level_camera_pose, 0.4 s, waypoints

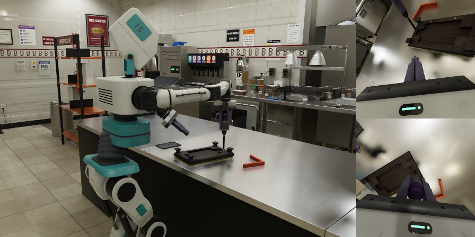R 277 419 1758, 0 100 0, 99 0 -13, 33. L 56 477 1858, 76 64 -7, -42 40 -81, 2. Base. Camera 588, 0 20 98, 100 0 0
R569605689500600500599500487033 L514619715576564493458540419002 B500500500

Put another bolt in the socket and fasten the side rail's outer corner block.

R565597690496599511600504496000 L514619715576564493458540419000
